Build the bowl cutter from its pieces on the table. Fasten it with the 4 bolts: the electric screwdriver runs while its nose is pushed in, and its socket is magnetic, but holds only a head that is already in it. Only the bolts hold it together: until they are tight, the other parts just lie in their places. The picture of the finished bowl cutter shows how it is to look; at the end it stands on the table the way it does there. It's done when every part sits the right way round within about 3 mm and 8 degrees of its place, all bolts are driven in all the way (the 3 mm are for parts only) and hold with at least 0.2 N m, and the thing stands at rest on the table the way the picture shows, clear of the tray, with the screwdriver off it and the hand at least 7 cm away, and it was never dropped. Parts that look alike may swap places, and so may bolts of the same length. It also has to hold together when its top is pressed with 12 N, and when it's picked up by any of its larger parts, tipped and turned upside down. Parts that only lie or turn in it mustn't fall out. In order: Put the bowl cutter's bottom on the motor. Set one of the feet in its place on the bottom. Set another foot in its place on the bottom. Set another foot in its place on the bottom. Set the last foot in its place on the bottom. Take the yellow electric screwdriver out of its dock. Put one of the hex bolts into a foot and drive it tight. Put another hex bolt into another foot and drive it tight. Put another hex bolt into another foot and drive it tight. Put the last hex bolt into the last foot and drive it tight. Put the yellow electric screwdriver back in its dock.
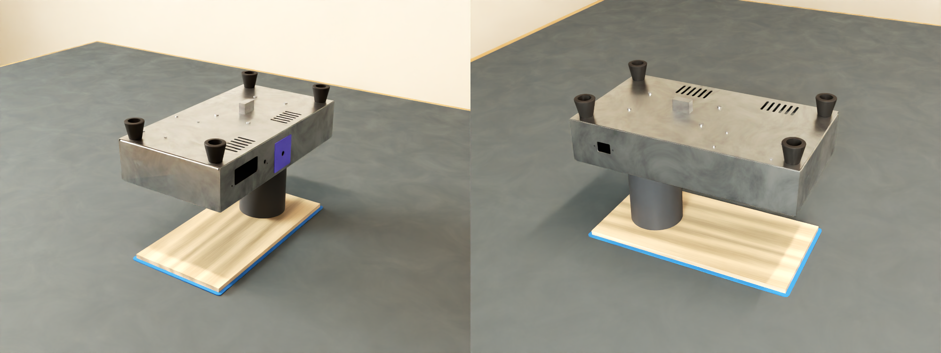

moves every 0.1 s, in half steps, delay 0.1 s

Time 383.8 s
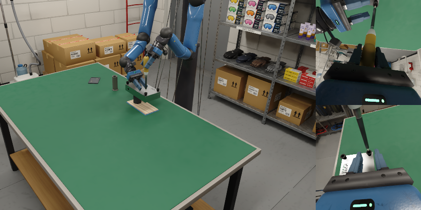C529 R486699662557547433424500435037e479652775 L486660657446579470551502414039e558661724

hold
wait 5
L500500500
L500502500
L503504501
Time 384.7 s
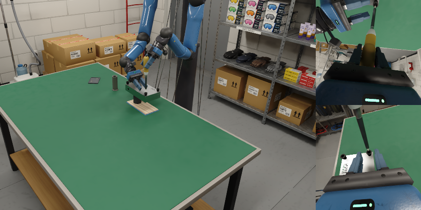C529 R486699662557547433424500435037e479652775 L486660656446579470551502414039e558661724

L503504501
L500504500
L500506500
L500506500
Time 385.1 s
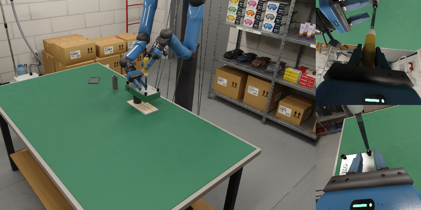C529 R486699662557547433424500435037e479652775 L486662656446579470551502414039e559661725

L501506502
L501506502
L500506500
L502506499
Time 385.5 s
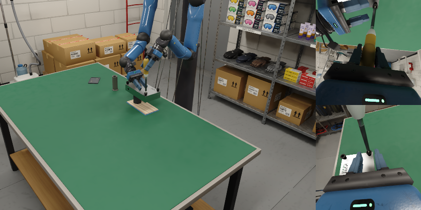C529 R486699662557547433424500435037e479652775 L486663656446579470551502414039e560661726

L503506501
L501506502
L500508500
L500498500
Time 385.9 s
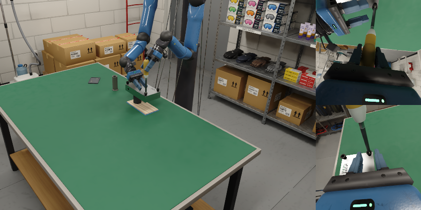C529 R486699662557547433424500435037e479652775 L486665656446579470551501414039e560661727

hold
hold
hold
hold
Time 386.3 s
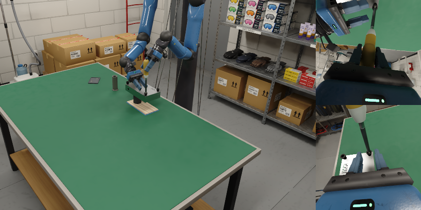C529 R486699662557547433424500435037e479652775 L486665656446579470551502414039e560661726

hold
hold
L501498502
L501500502
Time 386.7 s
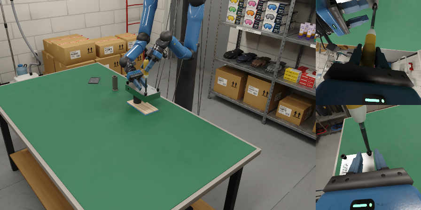C529 R486699662557547433424500435037e479652775 L486665656446579470551502414039e560661726

hold
L503500501
L503500501
L503500501
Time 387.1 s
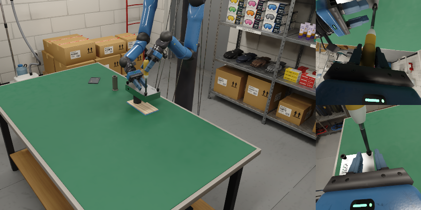C529 R486699662557547433424500435037e479652775 L486665656446579470551502414039e560661727

L501500502
L499500503
hold
L498498501
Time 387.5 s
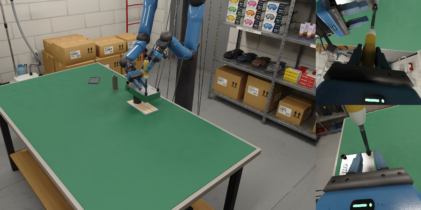C529 R486699662557547433424500435037e479652775 L486666656446579470551502414039e561661727

L497498499
L499500498
L503498497
L504498499
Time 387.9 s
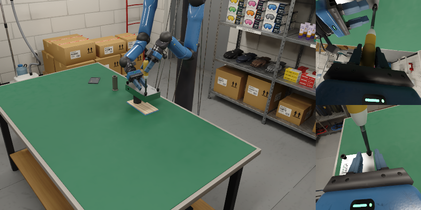C529 R486699662557547433424500435037e479652775 L485666656446579470551502414039e560661727

L503498503
L504500505
L501500504
L499498503
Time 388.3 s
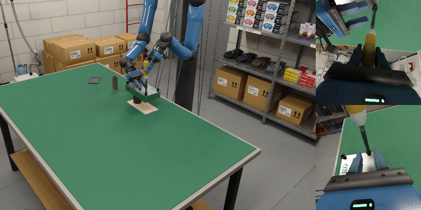C529 R486699662557547433424500435037e479652775 L486666656446579470551502414039e561661727

L499500503
L498500501
L500502500
hold
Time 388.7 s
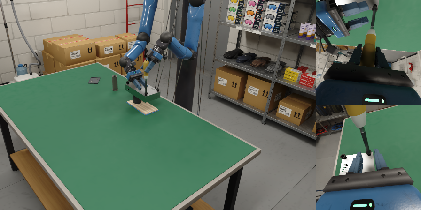C529 R486699662557547433424500435037e479652775 L486667656446579470551501414039e561661728

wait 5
L500500500
L500502500
L500506500
L499508498
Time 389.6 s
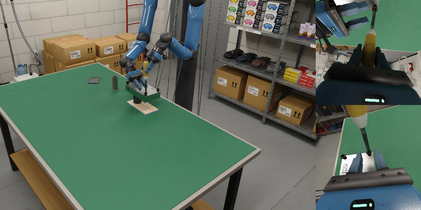C529 R486699662557547433424500435037e479652775 L486667656446579470551502414039e561661728

L500496500
hold
hold
hold
